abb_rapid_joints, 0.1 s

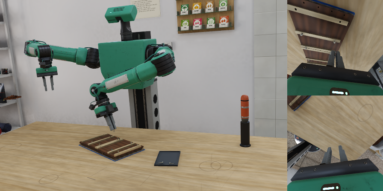R joints 119 61 -111 120 -76 87 12, 481 -293 270, -1 0 -100, 70 -71 -1, 24. L joints 89 24 -109 108 75 -94 -23, 516 124 75, 11 38 -92, -94 34 3, 6. Torso joints 598. Base. Camera 1797 937 528, -88 -43 -19, -42 90 -8
T_ROB_R: MoveAbsJ [119.0,60.9,-111.2,120.3,-75.5,87.3,11.9], vmax, fine, tool0;
T_ROB_R: g_MoveTo 24.4;
T_ROB_L: MoveAbsJ [89.0,23.9,-108.9,108.4,74.5,-93.9,-23.3], vmax, fine, tool0;
T_ROB_L: g_MoveTo 6.0;
Set_torso [598.3];
Set_base [0.0,0.0,0.0];

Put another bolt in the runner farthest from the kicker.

T_ROB_R: MoveAbsJ [119.1,60.9,-111.1,120.3,-75.5,87.2,11.9], vmax, fine, tool0;
T_ROB_L: MoveAbsJ [88.8,13.5,-111.1,104.9,74.1,-100.3,-18.3], vmax, fine, tool0;
T_ROB_L: g_MoveTo 0.0;
Set_torso [599.3];
Set_base [0.1,0.0,0.0];
